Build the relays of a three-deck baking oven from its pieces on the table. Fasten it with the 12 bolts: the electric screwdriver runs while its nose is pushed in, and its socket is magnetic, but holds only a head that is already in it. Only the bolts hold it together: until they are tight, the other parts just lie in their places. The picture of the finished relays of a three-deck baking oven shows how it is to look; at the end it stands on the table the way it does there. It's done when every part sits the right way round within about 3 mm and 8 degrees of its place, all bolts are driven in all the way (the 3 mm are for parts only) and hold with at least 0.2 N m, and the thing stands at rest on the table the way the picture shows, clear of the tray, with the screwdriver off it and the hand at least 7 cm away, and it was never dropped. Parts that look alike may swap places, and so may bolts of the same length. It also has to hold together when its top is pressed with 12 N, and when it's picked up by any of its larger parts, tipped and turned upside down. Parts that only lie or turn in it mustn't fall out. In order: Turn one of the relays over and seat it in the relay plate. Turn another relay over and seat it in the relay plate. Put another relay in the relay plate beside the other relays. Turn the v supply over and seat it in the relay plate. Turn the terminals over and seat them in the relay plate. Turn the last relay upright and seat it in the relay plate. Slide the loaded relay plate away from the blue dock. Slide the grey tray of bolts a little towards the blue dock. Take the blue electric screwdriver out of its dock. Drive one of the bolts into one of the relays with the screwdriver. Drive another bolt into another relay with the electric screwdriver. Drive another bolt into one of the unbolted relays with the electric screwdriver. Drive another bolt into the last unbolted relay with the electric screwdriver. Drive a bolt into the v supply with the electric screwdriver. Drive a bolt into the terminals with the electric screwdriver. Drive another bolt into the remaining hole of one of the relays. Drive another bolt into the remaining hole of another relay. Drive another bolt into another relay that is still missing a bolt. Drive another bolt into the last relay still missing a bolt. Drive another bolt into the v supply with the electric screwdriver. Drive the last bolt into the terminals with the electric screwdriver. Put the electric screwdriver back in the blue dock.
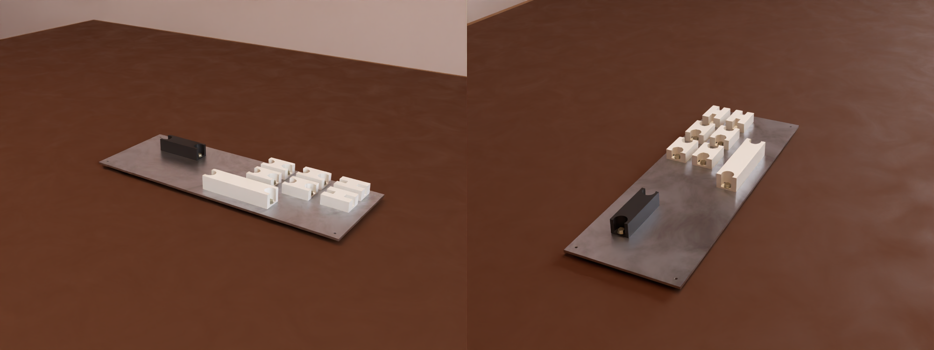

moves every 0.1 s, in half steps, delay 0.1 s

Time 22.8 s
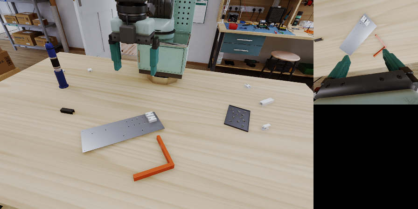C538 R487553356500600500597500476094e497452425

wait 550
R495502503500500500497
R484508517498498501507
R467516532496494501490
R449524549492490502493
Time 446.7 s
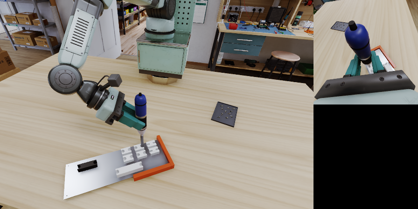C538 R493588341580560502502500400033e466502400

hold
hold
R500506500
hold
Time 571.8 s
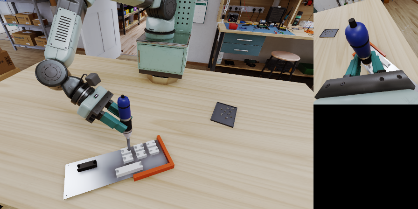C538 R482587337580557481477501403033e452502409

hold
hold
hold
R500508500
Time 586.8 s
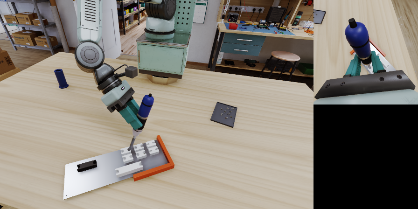C538 R492589340556578471479480404033e460484411

R525504510493498519500
R525488510497500511500
R527470509498500507500
R544468509502496501500
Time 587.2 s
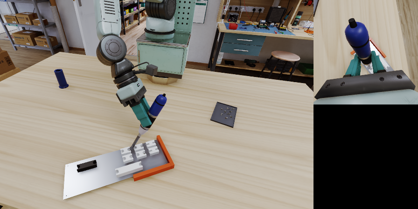C538 R498589343545583468483473405033e466477412

R570476506510490497500
R588486505514488496500
R595492506514486496500
R598496509514486498500
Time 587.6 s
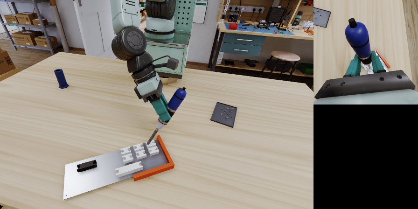C538 R514585344548584477489480403033e477473410

R599498513516486500500
R603498520519486501500
R600500525518486504500
R601502531518484506500
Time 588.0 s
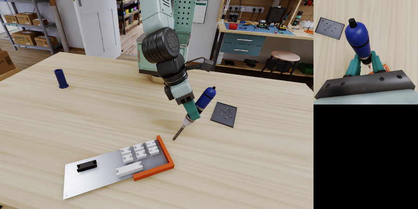C538 R536585348549587494500493400033e493473405

R598504532519486509500
R599506538518486512500
R596506543516486514500
R591510546515488519500
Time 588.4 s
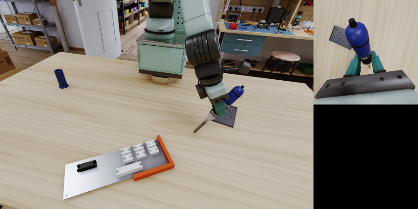C538 R558586356542590511511507401033e512474403

R588512549514488521500
R586516551510490522500
R584518552507490525500
R583520554503490526500
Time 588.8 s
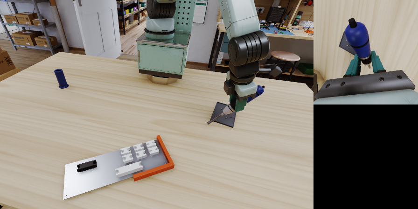C538 R577590367525594522517518403033e533477406

R581522557501492529500
R575524556496494530500
R577524556491494529500
R575526556487496528500
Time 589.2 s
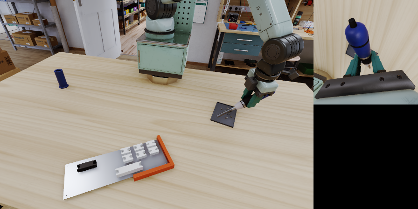C538 R595595380502597522518521404033e556482415

R573528555481498528500
R573528555476498527500
R575528556473498524500
R560528546476500517500
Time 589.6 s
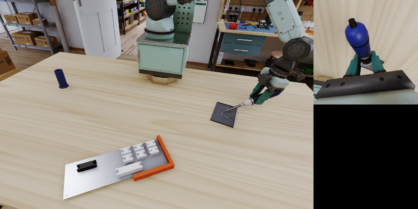C538 R611601392481598507516511402033e576490431

R545534536480500511500
R523526517489500507500
R508510506
hold
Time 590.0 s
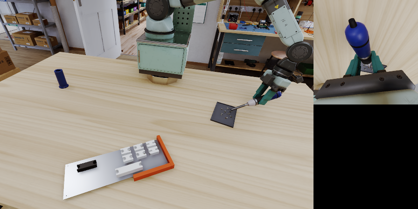C538 R619607398473596496516500401033e587499443

hold
R500498500
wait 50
R499500498500496500500
R496504493500492500500
